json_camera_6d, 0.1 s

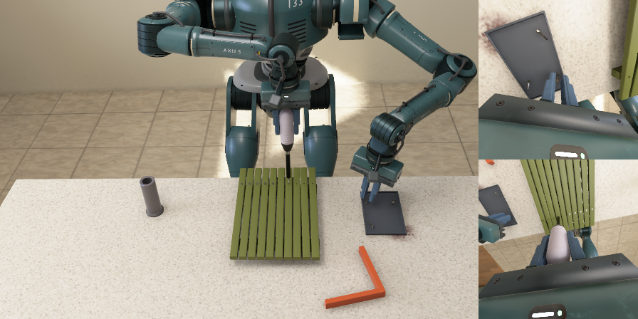R 114 -74 1281, 9 77 63, -99 2 11, 34. L 325 88 1343, -5 75 66, -82 -40 40, 12. Base. Camera 988, -9 -77 -64
{"right": {"position": [0.114, -0.074, 1.281], "rotation": [-0.072, 0.638, -0.766, -0.994, 0.021, 0.110], "gripper": 0.034}, "left": {"position": [0.325, 0.088, 1.343], "rotation": [-0.566, 0.525, -0.636, -0.823, -0.404, 0.399], "gripper": 0.012}, "base": [0.000, 0.000, 0.000]}

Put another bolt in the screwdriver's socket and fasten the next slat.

{"right": {"position": [0.114, -0.074, 1.284], "rotation": [-0.071, 0.639, -0.766, -0.994, 0.021, 0.110], "gripper": 0.000}, "left": {"position": [0.327, 0.096, 1.354], "rotation": [-0.601, 0.511, -0.614, -0.798, -0.428, 0.425], "gripper": 0.012}, "base": [0.000, 0.000, 0.000]}
